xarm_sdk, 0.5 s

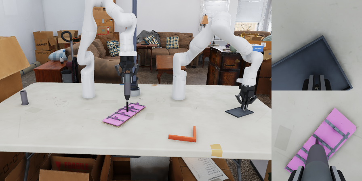R 407 -12 243, -1 0 -100, 20 -98 0, 38. L 277 711 38, 0 0 -100, -1 100 0, 6. Camera 1581 92 585, -94 -4 -33, -5 100 0
right.set_servo_cartesian([406.5, -12.0, 242.9, -179.8, 0.4, 11.5])
right.set_gripper_position(377)
left.set_servo_cartesian([277.1, 711.4, 37.8, 179.9, 0.0, -179.1])
left.set_gripper_position(61)

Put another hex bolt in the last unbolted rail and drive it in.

right.set_servo_cartesian([406.6, -12.0, 244.0, -179.8, 0.4, 11.5])
right.set_gripper_position(283)
left.set_servo_cartesian([273.8, 709.0, 28.0, 180.0, -0.1, -179.2])
left.set_gripper_position(64)
